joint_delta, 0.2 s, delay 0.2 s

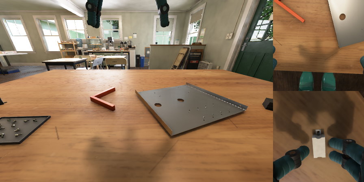R joints 49 105 -74 57 -46 61 -1, 313 -755 26, 0 0 -100, -73 68 0, 30, tips 0 -23 143, 12 24 145, -12 24 145. L joints 127 46 -72 100 -71 96 -6, 439 16 260, 0 0 -100, 0 -100 0, 126, tips 0 75 145, 12 -74 147, -12 -74 147. Torso joints 403. Base. Head 0 24. Camera 191 0 205, 91 0 -41, 0 -100 0

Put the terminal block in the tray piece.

R497492499493500496498513t500493502i500506501m500506501 E500500
